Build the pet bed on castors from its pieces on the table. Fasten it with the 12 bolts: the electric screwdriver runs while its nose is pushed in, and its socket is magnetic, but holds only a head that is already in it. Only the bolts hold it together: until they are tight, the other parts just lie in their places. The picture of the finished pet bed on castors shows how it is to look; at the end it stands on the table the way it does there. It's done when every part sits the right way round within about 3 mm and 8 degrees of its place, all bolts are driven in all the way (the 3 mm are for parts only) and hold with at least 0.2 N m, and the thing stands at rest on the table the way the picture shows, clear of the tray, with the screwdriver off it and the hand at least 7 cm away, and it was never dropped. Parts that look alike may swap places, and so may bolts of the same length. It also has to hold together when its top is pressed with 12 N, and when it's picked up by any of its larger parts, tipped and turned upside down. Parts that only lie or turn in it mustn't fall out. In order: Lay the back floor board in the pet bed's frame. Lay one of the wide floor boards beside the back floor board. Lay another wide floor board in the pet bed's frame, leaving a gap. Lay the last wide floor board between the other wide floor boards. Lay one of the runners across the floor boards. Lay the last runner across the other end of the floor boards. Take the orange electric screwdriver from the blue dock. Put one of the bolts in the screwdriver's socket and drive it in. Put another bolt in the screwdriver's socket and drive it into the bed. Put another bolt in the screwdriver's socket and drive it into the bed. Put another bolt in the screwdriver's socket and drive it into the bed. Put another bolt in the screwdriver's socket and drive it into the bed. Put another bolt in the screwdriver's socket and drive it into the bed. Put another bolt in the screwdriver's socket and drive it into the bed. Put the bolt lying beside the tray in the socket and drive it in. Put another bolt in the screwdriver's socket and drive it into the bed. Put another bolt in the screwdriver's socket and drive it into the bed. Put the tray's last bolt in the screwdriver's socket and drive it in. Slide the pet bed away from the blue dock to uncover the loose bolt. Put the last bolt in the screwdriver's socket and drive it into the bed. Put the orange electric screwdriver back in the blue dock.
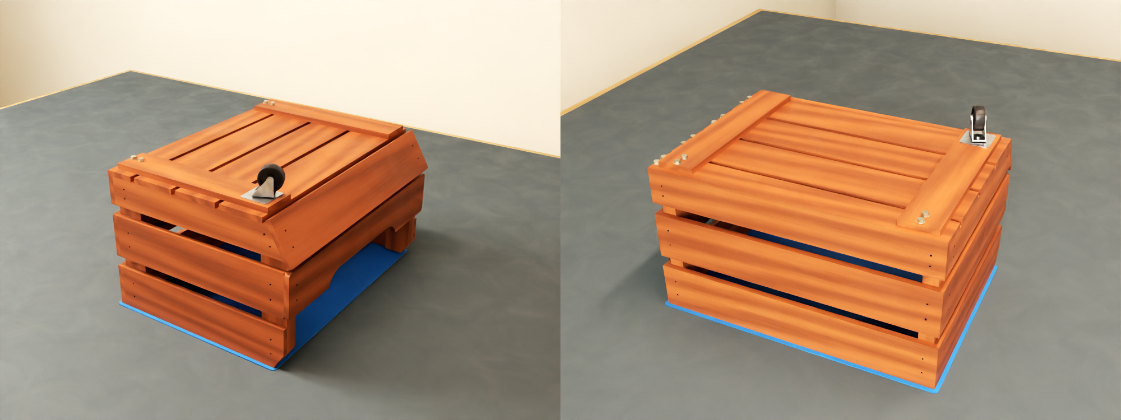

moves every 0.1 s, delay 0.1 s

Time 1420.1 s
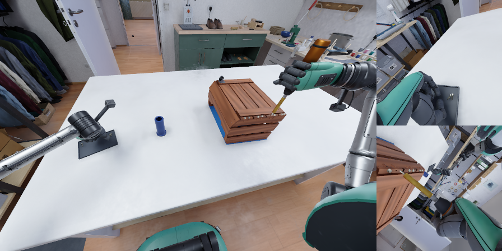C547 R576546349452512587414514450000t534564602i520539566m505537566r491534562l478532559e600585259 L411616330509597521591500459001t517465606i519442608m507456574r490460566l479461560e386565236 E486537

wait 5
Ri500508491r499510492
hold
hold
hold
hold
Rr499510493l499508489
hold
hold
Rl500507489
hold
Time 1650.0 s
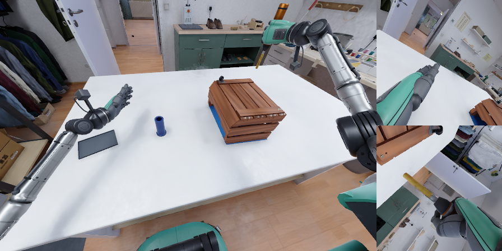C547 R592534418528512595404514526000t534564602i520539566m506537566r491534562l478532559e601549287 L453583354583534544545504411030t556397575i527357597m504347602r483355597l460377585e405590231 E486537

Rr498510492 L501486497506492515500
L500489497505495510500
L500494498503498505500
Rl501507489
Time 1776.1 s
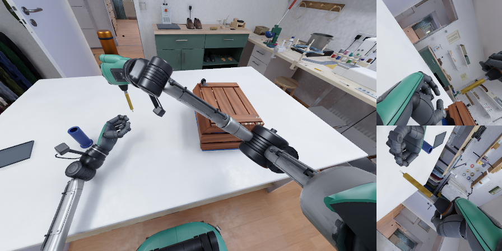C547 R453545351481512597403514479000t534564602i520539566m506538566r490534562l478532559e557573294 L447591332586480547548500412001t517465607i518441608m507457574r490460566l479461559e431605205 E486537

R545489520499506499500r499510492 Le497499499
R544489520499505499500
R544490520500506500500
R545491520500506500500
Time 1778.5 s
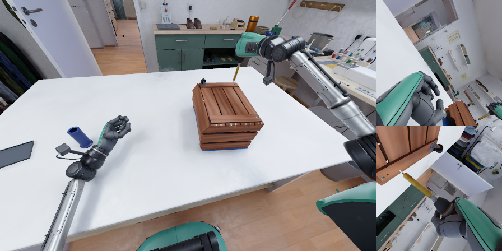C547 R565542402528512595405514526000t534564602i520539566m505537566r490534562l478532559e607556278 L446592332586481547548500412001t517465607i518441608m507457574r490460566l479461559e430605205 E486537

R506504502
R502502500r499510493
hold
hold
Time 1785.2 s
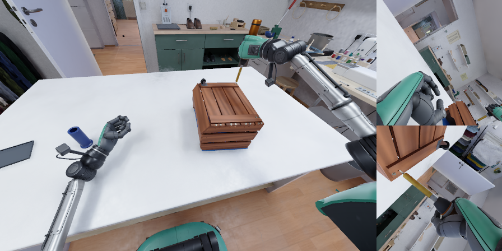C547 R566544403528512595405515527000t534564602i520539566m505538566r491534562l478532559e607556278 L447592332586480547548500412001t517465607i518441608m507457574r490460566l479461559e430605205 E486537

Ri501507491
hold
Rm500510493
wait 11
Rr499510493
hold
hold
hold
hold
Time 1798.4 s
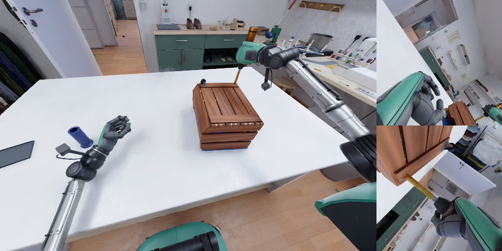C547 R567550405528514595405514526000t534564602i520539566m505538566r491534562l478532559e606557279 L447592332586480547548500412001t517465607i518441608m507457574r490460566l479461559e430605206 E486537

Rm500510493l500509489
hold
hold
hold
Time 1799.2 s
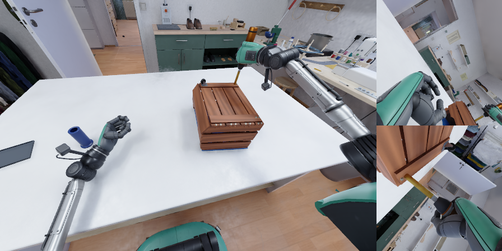C547 R567550405528514595404514526000t534565602i520539566m505538567r491534562l478533560e606557279 L447592332586480547548500412001t517465607i518441608m507457574r490460566l479461559e430605205 E486537

R501505502
hold
hold
R500506502
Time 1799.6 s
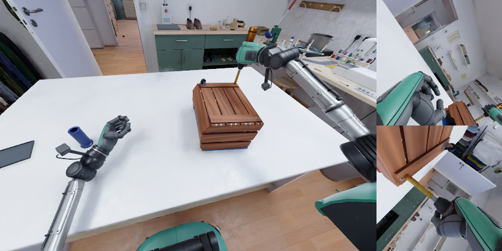C547 R567550405528514595404514526000t534565602i520539566m505538566r490534562l478532559e606557279 L447592332586480547548500412001t517465607i518441608m507457574r490460566l479461559e430605206 E486537

hold
hold
hold
Rr499510492
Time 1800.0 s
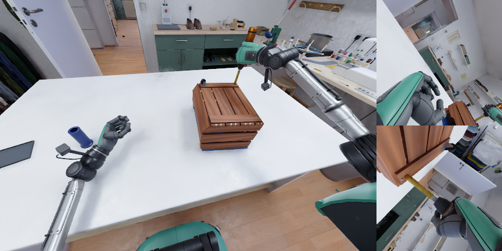C547 R566550405528514595405514526000t534565602i520539566m505538566r490534562l478532559e606558279 L447592332586480547548500412001t517465607i518441608m507457574r490460566l479461559e430605206 E486537

hold
Rl500508488
hold
hold
Ri500507490
hold
Rr500510493
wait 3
R501505501
R501504501
R501503501
R500501500r499510492
R500498500i501508491
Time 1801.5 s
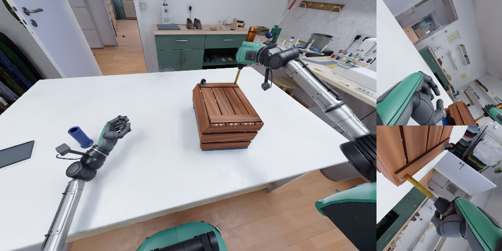C547 R567550405528514595405514526000t534565602i520539566m506538566r491534562l478532559e606557279 L447592332586480547548500412001t517465607i518441608m507457574r490460566l479461559e430605205 E486537

R500497499
R500497499r498510493
R500495499
R500492499
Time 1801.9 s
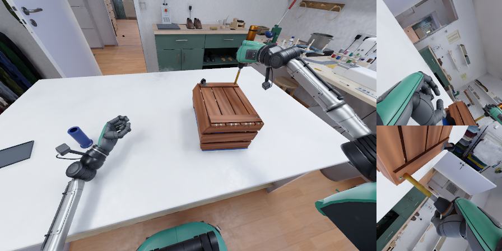C547 R566549405528513595405515526000t534565602i520539566m506538566r491534562l478532559e606557278 L447592332586480547548500412001t517465607i518441608m507457574r490460566l479461559e430605205 E486537

R500488499
R500487499
R499490500
R500493500
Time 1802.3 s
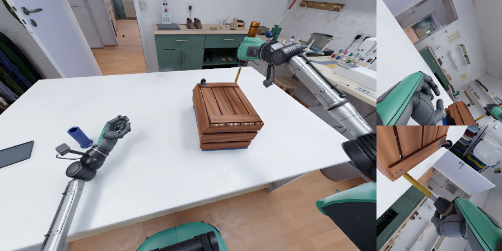C547 R566545405528512595405515527000t534565602i520539566m506538566r490534562l478532559e606556279 L447592332586480547548500412001t517465607i518441608m507457574r490460566l479461559e430605205 E486537

hold
R500498499
hold
hold
hold
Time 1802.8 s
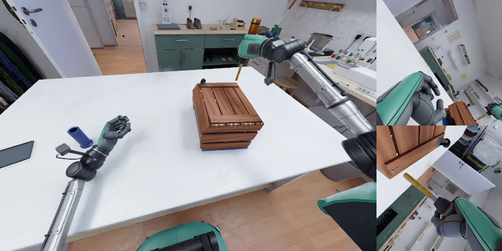C547 R566544405528512595405515527000t534565602i520539566m505537566r491534562l478532559e606556279 L447592332586480547548500412001t517465607i518441608m507457574r490460566l479461559e430605205 E486537

hold
Rr499510492
hold
hold
hold
Ri500508490
hold
hold
hold
hold
hold
hold
Rm499509492
hold
hold
hold
Rm500510493
hold
hold
hold
hold
hold
Rr499510493
hold
hold
hold
hold
hold
Ri501507491
hold
hold
Rm500510493
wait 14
Ri500508491
hold
hold
hold
hold
hold
hold
hold
hold
hold
hold
hold
hold
hold
Ri501507490r499509492
hold
hold
hold
Rl499509489
hold
hold
Rl500509489
hold
hold
hold
hold
Rr498510493
Ri500508491
hold
hold
Rm499510493
Rr499510493
hold
hold
hold
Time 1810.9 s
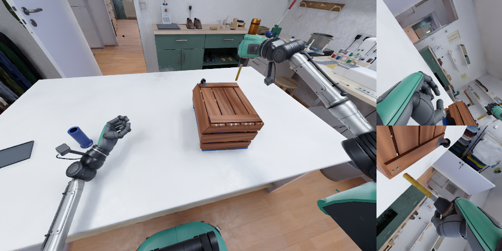C547 R566544405528512595405515527000t534565602i520539566m505538566r491534562l478532559e606556279 L447592332586480547548500412001t517465607i518441608m507457574r490460566l479461559e430605205 E486537

hold
Rm500510493
hold
hold
Ri501507491r499510492
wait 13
Rm500509493
hold
hold
Ri500507490
hold
hold
Rl499508488
hold
hold
Rr500510492
Rl500509488
hold
hold
Rr499510493
R499498499 L499498500500500501500
R493497496i501508491 L496496503499500504500
R485494493r498510493 L490492506499501508500
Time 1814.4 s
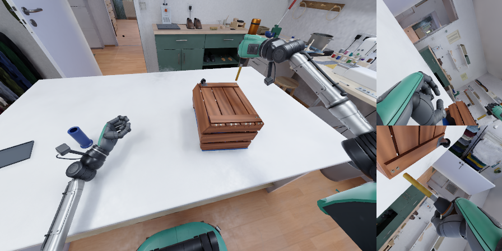C547 R566544405528512595405515527000t534565602i520539566m506538566r491534562l478532559e606556279 L446592332586482547548500412001t517465607i518441608m507457574r490460566l479461559e428605205 E486537

R475491488 L481485512498502515500
R466488483499499500500 L474480516497503520500
R459487481 L470476519496503524500
R457487480e485510509 L468475518495503525500
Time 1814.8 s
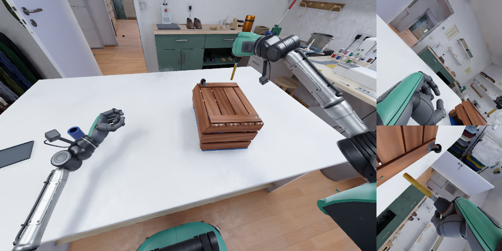C547 R555540399527513595404515526000t534565602i520539566m506538566r490534562l478532559e603558281 L438586338590503544544508410001t517465607i518441608m507457574r490460566l479461559e409597213 E486537

R457487480500499501500 L469474515495503526500
R458488480 L471475510496503525500
R457490480499499500500r499510492 L474476504496503525500
R456494480499499500500 L475475499496503526500
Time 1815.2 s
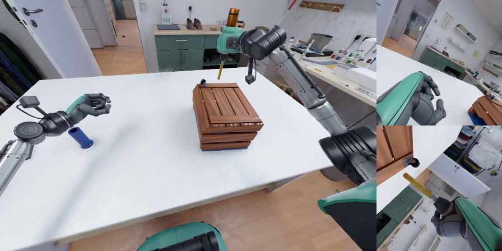C547 R537536391526512596404514525000t534565602i520539566m506538566r490534562l478532559e596562286 L426578343584538539535517408001t517465607i518441608m507457574r490460566l479461559e393582221 E486537

R456497480 L476475496496503526500
R456502479499499501500m500510493 L477476495496503525500
R456503479499498500500 L478476495496503525500
R455503479 L479476493496503526500
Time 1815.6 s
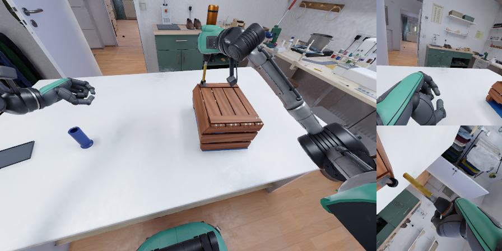C547 R518536383525513596404515523000t534565602i520539566m506538566r491534562l478532559e587566290 L415569342566568532524522405001t517465607i518441608m507457574r490460566l479461559e384570224 E486537

R455503478500499500500 L480475489496503526500
R455503478 L481476483495503525500
R456503479500499501500l500509488 L483477477495504525500
R456504479 L484477473496504525500
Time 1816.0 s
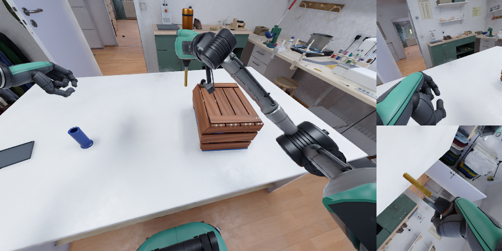C547 R499537375524512596404515522000t534565602i520539566m506538566r491534562l478532559e574569294 L406560336538589525511522403001t517465607i518441608m507457574r490460566l479461559e379559225 E486537

R458508480499499500500 L485478472496503524500
R459511480499498500500 L487481474496503522500
R460514480 L490486481497503517500
R461517481 L494490488498502511500
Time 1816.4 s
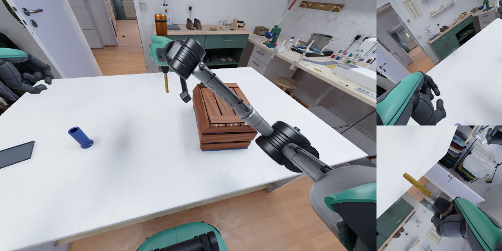C547 R482541366522512597403515520000t534565602i520539566m506538566r491534562l478532559e562572295 L399552325507598519500519402001t517465607i518441608m507457574r490460566l479461559e376551221 E486537

R460518481499499500500i500508491 L497495494
R460518481l500509489
R461517481500499500500
R465515483
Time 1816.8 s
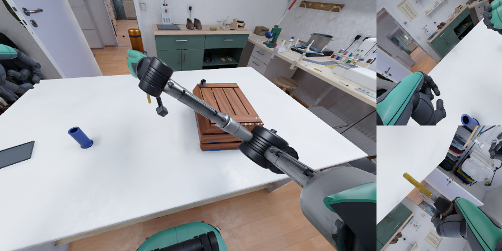C547 R465549359521513597403515519000t534565602i520539566m506538566r491534562l478532559e550575293 L397550323501598518497518402001t517465607i518441608m507457574r490460566l479461559e376550220 E486537

R475510487
R484506491499499500500
R493503496
hold
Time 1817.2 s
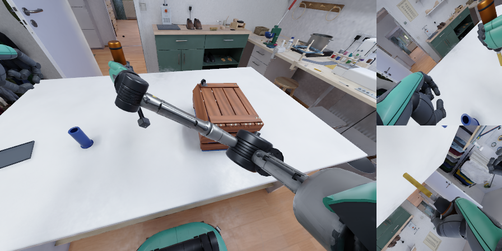C547 R455554354520512597403515519000t534565602i520539566m506538566r491534562l478532559e544576292 L397550323501598518497518402001t517465607i518441608m507457574r490460566l479461559e376550220 E486537

hold
Rm499510493
hold
hold
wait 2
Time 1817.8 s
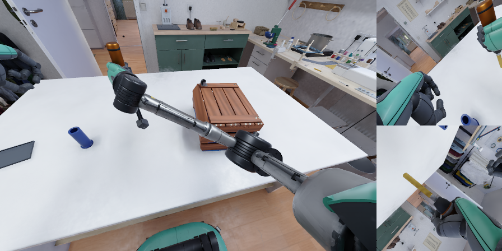C547 R455554354520512597403515518000t534565602i520539566m505538566r491534562l478532559e544576292 L397550323501598518497518402001t517465607i518441608m507457574r490460566l479461559e376550220 E486537

Ri501507490
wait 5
Rl499509489
Rr498510493 B500501500
B500506500
B500515500
B500526500
Rm500510493 L496501498500500500500 B500536500
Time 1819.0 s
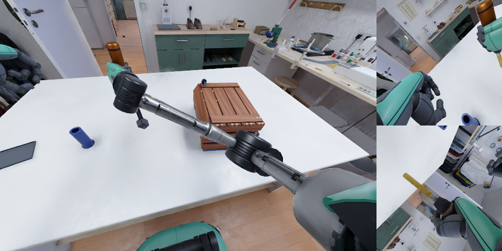C547 R455554354520513597403515518000t534565602i520539566m505538566r490534562l478532559e541576291 L397550323501598518497518402001t517465607i518441608m507457574r490460566l479461559e373550220 E486537

R496499498 B500545500
Rr499510493 L498500499 B500551500
Ri500508491l500509489 B500554499
B500556499
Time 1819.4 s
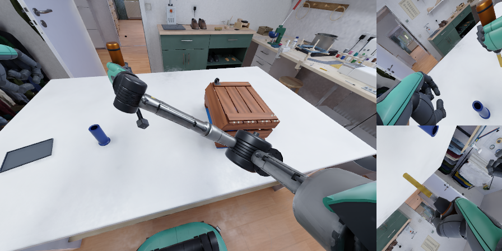C547 R455554354520512597403515518000t534565602i520539566m505538566r490534562l478532559e541576291 L397550323501598518497518402001t517465607i518441608m507457574r490460566l479461559e373550220 E486537

B500557500
B500555500
B499550500
Rr499510492 B499543500
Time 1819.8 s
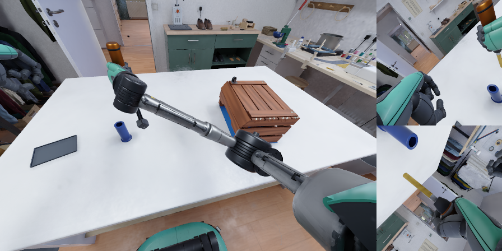C547 R455554354520512597403515518000t534565602i520539566m505538566r490534562l478532559e542576292 L397551323501598518497518402001t517465607i518441608m507457574r490460566l479461559e374550220 E486537

B500535500
B500525499
B500514499
hold
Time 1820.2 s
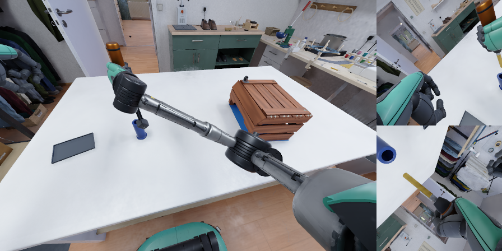C547 R455554354520512597403516518000t534565602i520539566m505538566r491534562l478532559e544576292 L397551323501598518497518402001t517465607i518441608m507457574r490460566l479461559e377550221 E486537

hold
Rm500509492
hold
hold
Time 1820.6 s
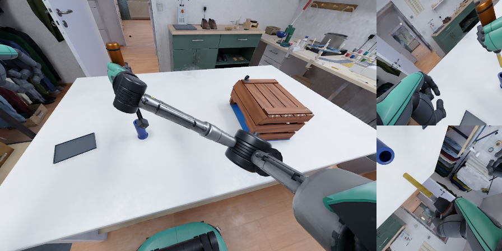C547 R455554354520512597403515518000t534565602i520539566m506538566r491534562l478532559e543576292 L397550323501598518497518402001t517465607i518441608m507457574r490460566l479461559e376550221 E486537

hold
hold
hold
Rm500510493
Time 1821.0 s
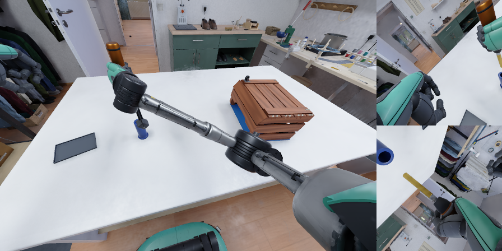C547 R455554354520512597403515518000t534565602i520539566m506537566r491534562l478532559e544576292 L397550323501598518497518402001t517465607i518441608m507457574r490460566l479461559e376550221 E486537

hold
hold
Ri501507490
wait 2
R500496499
R500493499
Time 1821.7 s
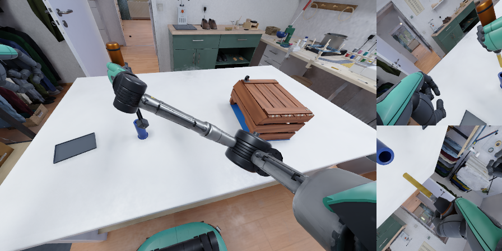C547 R455554354520512597403515518000t534565602i520539566m506538566r491534562l478532559e544576292 L397550323501598518497518402001t517465607i518441608m507457574r490460566l479461559e376550221 E486537

R500490497
R500490494
R499498485
R497510476m499510493
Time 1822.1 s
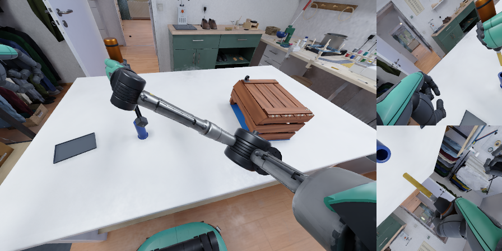C547 R455550352520512597403515518000t534565602i520539566m506538566r491534562l478532559e543575292 L397550323501598518497518402001t517465607i518441608m507457574r490460566l479461559e376550221 E486537

R496521470
R496525468
R497522473
R498515481i500508491
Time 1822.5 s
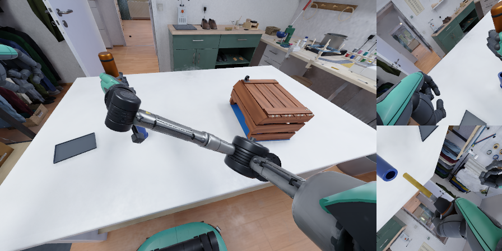C547 R454559340520512597403515518000t534565602i520539566m505538566r491534562l478532559e543581288 L397550323501598518497518402001t517465607i518441608m507457574r490460566l479461559e376550221 E486537

R499508490
hold
hold
hold
